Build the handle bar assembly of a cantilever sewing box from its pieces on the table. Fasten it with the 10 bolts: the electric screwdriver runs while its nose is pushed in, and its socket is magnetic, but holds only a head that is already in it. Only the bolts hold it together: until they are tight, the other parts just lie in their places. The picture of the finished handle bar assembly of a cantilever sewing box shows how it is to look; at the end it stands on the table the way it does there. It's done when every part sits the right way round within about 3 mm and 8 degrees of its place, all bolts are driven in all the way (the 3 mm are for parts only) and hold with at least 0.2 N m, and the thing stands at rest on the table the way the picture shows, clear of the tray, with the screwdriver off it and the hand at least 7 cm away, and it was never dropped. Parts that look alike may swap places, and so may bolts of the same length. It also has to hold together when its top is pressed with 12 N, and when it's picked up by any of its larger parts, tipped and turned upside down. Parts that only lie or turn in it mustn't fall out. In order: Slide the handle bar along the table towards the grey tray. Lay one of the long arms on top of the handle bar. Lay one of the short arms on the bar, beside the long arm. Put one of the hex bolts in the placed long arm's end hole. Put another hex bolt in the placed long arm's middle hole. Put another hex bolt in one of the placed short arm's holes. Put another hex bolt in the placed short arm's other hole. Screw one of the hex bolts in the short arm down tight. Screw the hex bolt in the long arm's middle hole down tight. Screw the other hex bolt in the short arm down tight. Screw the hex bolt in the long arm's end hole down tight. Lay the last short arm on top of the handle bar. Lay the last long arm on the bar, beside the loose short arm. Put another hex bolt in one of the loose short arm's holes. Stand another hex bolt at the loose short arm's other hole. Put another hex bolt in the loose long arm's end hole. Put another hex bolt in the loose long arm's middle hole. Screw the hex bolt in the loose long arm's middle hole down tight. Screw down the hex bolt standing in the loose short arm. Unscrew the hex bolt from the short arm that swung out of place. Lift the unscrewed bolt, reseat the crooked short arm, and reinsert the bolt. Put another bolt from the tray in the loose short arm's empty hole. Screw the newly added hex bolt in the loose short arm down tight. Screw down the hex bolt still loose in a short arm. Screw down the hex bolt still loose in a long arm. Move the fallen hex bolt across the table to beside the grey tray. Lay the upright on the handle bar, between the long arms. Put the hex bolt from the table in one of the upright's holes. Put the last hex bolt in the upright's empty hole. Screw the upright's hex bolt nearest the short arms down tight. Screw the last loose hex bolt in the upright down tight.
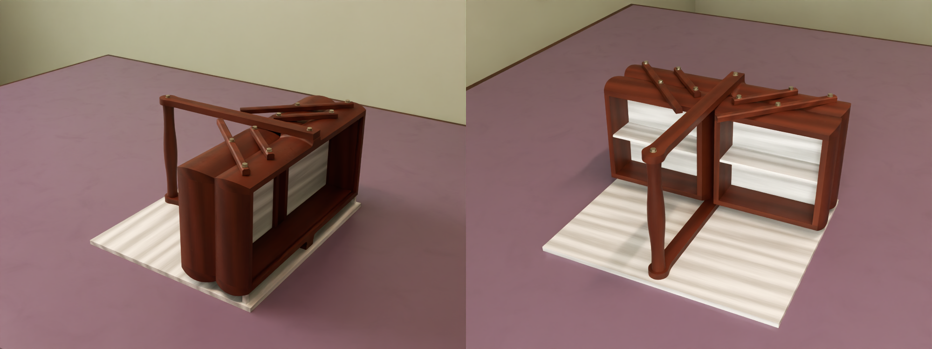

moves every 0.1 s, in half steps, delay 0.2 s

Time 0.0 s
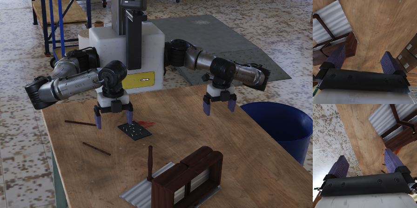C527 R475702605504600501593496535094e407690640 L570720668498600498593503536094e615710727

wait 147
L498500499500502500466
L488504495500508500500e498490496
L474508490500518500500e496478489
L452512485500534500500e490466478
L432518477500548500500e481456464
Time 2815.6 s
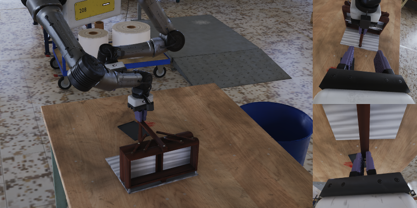C527 R490748694498600498434497425010e449665635 L470724727546551427415500447054e525693794

R500498500500382500500
R502500501502382501500
R500502500499380502490
R500502500500380500500
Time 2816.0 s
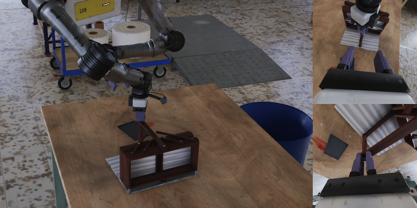C527 R492748693501600497528496404010e458655636 L470724727546551427415500447054e525693794

R499500502500382500500
R500500500500412500500
R502500501500460500500
hold
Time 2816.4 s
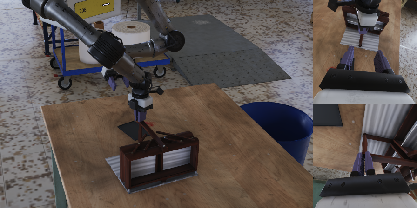C527 R493748693503600498585496447006e466646640 L470724726546551427415500447054e525693794

hold
hold
hold
hold
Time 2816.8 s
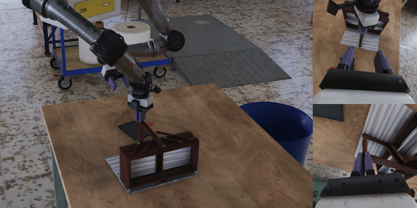C527 R493748693503600497585496448006e467646640 L470724726545551427415500447054e525693794

hold
hold
hold
hold
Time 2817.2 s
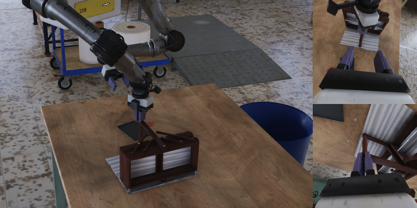C527 R493748693503600497585496447006e467646640 L470724726545551427415500447054e525693794

R500500500500510500500
R500500500500554500500
R502502501500598500500
R502502501500616500500
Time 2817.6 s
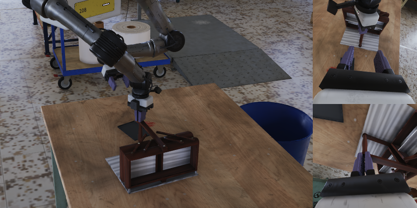C527 R492748693502600497568496426006e465648639 L470724726545551427415500447054e525693794

R502502501501618498500
R503500500501620498500
R503500500500620500500
R503500500500618500500
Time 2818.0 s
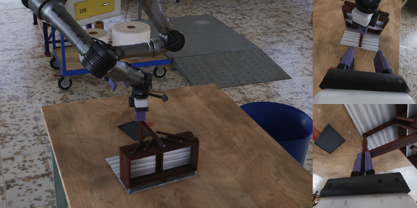C527 R491748694499600497485497401006e456658635 L470724727545552427415500447054e525693794

R501500498498618499500
R503500497498620499500e462542501
R503500497500620500500
R503500497500618500500
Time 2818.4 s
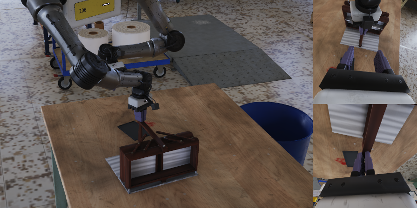C527 R490748695496600499419496441006e447668635 L470724727545552427415500447054e525694794

R503500497498618499500
R503500497498620499500
R503500497498620499500
R501500496500620500500e462540522
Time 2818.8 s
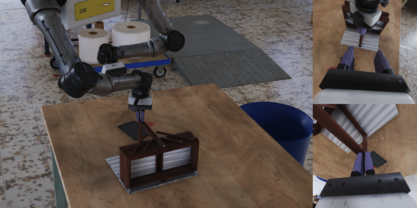C527 R491748697497600502403496526006e438678638 L470724727545552427415500447054e525694794

R501500496500618500500
R500500497500618500500
R500500497498620499500
R500500497500620500500
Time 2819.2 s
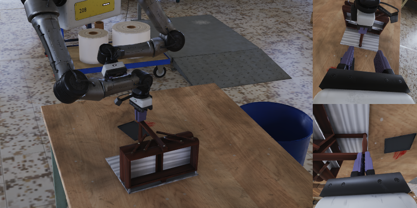C527 R493748697500600505470496595006e430687644 L470724727546552427415500447054e525693794

R500500497500620500500e467536540
R500500497500618500500
R500500497500618500500
R498500499499618502500
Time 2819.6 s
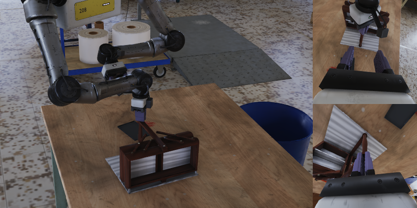C527 R494748696503600504556495583006e422695653 L470724727545552427415500447054e525693794

R500500500499618502500
R500500500498618499500e474528563
R500500500498596499515
R501500498500510500504
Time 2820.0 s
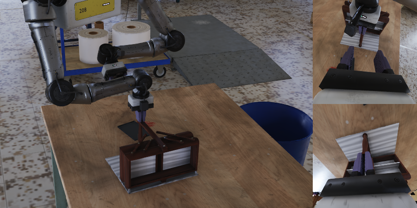C527 R494748694504600500599496510006e415703667 L470724727545552427415500447054e525693794

R501498498500424500500
R503498500500386500500e528470432
R500496503501380498500
R500498500501380498500
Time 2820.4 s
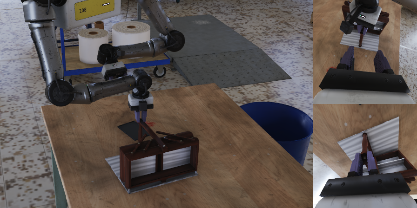C527 R494748695504600501581496558011e418700662 L470724727545551427415500447054e525693794

R500498500500380500500
R502500501500380503500e541458448
R502500501502380501500
R500500497500382500500
